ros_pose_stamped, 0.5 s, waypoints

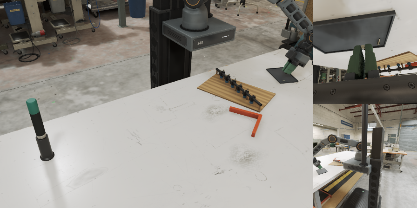R 524 228 45, -14 -44 -89, 96 -30 0, 6. Base. Camera 1317 -970 732, -71 41 -57, 50 86 -1
pose: {position: {x: 0.5242, y: 0.2278, z: 0.0446}, orientation: {x: 0.781, y: 0.577, z: -0.193, w: 0.141}}
gripper: {position: 0.0060}
base: {forward: 0.0000, left: 0.0000, turn_left: 0.000}

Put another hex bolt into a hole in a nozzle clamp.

pose: {position: {x: 0.5543, y: 0.0959, z: 0.0803}, orientation: {x: 0.771, y: 0.596, z: -0.170, w: -0.149}}
gripper: {position: 0.0000}
